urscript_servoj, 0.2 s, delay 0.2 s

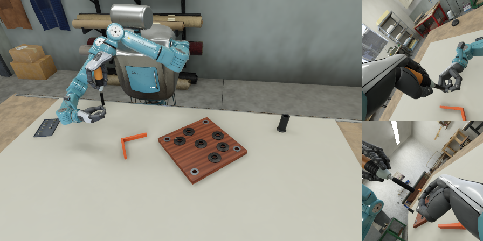R joints 68 22 -45 63 142 -63 8, 596 -24 956, -56 81 16, 82 57 0, 0, tips 18 41 106, 19 54 108, 7 45 64. L joints 117 11 -63 80 67 -87 34, 607 -20 1088, 12 -2 -99, -84 52 -11, 21, tips 15 -22 125, 24 -59 126, 6 -57 126. Torso joints 163. Base. Camera 1351 481 1550, -76 -16 -63, -18 98 -3
servoj([1.1899, 0.3885, -0.7863, 1.0996, 2.4793, -1.0959, 0.1405]) # right
rq_move(255) # right
set_thumb([0.018, 0.041, 0.106]) # right
set_index([0.019, 0.054, 0.108]) # right
set_middle([0.007, 0.045, 0.064]) # right
servoj([2.0338, 0.1920, -1.1045, 1.4014, 1.1779, -1.5132, 0.5936]) # left
rq_move(199) # left
set_thumb([0.015, -0.022, 0.125]) # left
set_index([0.024, -0.059, 0.126]) # left
set_middle([0.006, -0.057, 0.126]) # left
set_torso([0.163])
set_base([0.000, 0.000, 0.0000])

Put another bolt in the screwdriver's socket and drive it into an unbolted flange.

set_thumb([0.019, 0.044, 0.103]) # right
set_index([0.020, 0.052, 0.107]) # right
servoj([2.0309, 0.1888, -1.1035, 1.3984, 1.1833, -1.5070, 0.5717]) # left
rq_move(239) # left
set_thumb([0.016, -0.036, 0.122]) # left
set_index([0.023, -0.049, 0.122]) # left
set_middle([0.006, -0.054, 0.125]) # left
